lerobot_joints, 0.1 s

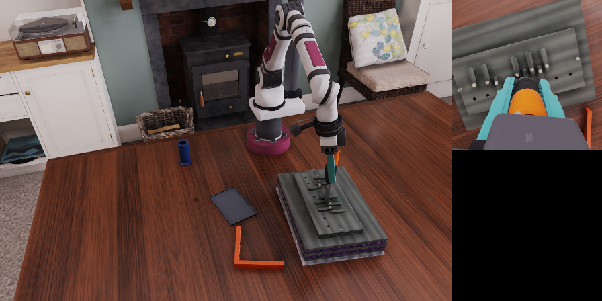R joints 2 28 90 -8 68 -89, 448 20 955, 8 16 -98, 89 -46 0, 30. Camera 1127 -416 1604, -79 17 -59, 25 97 -5
{"j1.pos": 2.4, "j2.pos": 28.3, "j3.pos": 90.0, "j4.pos": -7.9, "j5.pos": 68.0, "j6.pos": -89.4, "grip.pos": 37}

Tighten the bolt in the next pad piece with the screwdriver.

{"j1.pos": 2.4, "j2.pos": 28.6, "j3.pos": 90.7, "j4.pos": -7.4, "j5.pos": 66.7, "j6.pos": -89.3, "grip.pos": 0}
